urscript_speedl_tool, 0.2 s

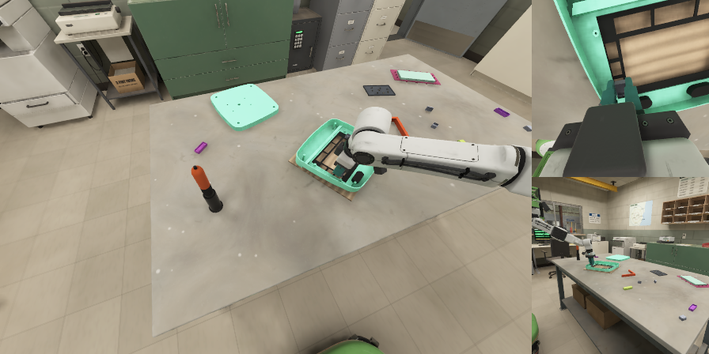R 263 523 383, 1 99 15, 66 -12 74, 18. Base. Head -20 56. Camera 1333, 0 83 56, 100 0 0

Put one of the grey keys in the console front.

speedl(in_tool([-0.003, -0.005, 0.027, -0.04, 0.00, 0.02]), a=5)
rq_move(231)
set_base([0.000, 0.000, 0.00])
set_head([0.00, 0.00])
